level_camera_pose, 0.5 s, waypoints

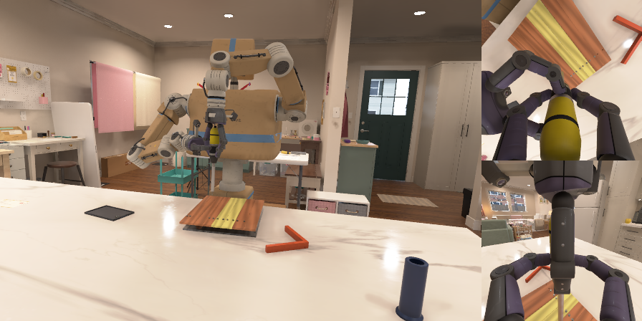R -79 112 955, 65 0 -76, -76 0 -65, 25, tips 0 -22 129, 0 20 130. L -85 129 961, -2 100 -2, 65 0 -76, 25, tips 0 21 145, 0 -21 146. Base. Camera 378, 1 16 99, 100 -4 0
R480528489565500424424500435025t500500500i500500500 L479532490498600498565500424025t500500500i500500500 B500500500

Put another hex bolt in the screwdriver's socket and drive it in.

R480528489565500424424500435047t500488502i500513501 L479532490498600498565500424010t500477490i500532485
